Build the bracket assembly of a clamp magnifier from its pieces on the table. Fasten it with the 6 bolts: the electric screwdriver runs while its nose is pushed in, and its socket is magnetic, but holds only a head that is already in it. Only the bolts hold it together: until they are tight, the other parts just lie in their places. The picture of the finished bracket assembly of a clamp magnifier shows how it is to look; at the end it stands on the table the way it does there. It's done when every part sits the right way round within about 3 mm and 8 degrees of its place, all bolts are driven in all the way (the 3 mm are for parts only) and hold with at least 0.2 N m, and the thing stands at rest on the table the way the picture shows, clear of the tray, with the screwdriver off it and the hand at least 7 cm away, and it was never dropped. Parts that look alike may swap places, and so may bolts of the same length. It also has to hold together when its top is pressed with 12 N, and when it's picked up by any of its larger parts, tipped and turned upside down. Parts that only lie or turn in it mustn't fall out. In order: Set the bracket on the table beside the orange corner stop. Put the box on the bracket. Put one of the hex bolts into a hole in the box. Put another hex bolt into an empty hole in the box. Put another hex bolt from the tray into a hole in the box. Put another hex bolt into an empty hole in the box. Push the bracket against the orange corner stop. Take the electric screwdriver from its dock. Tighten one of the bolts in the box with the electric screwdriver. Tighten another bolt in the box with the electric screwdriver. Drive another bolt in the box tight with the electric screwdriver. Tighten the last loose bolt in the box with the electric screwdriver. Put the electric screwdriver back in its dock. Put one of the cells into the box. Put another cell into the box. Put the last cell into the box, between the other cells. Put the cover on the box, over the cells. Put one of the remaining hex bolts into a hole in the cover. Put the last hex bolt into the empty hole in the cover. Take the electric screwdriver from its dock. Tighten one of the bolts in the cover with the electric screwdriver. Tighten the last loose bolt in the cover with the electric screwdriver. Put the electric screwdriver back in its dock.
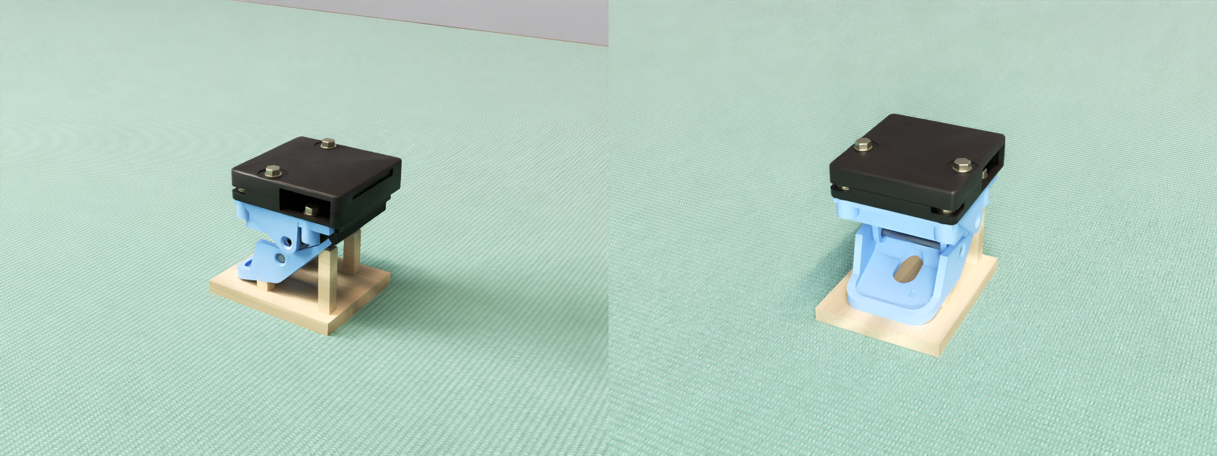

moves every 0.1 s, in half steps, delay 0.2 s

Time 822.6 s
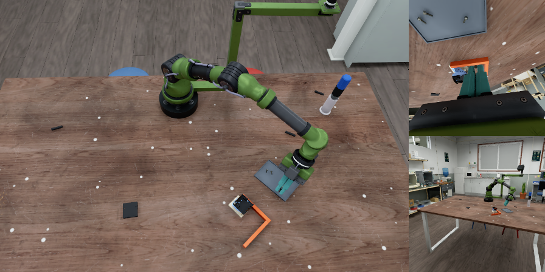C559 R564728333471589465575498433006e518657395

R425504464548504455500
R425510464548504455500
R429518466546504456500
R435526470544502460500
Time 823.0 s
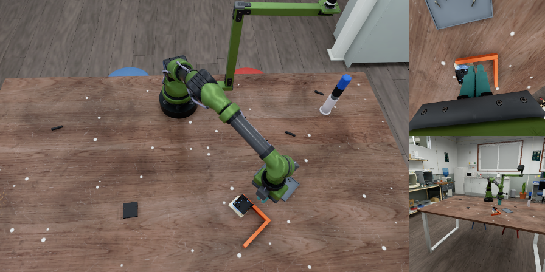C559 R548727325503600499572497430006e495655383

R451534477534502470500
R469536485522502481500
R485528494510500492500
R495518498
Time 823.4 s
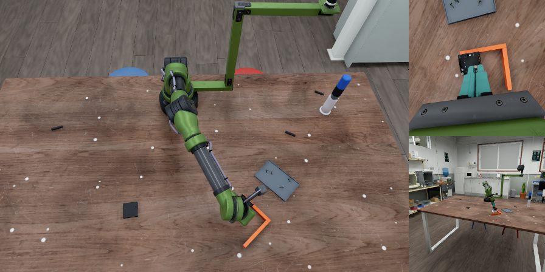C559 R534732319532590529569499428006e482670371

R500508500
hold
hold
hold
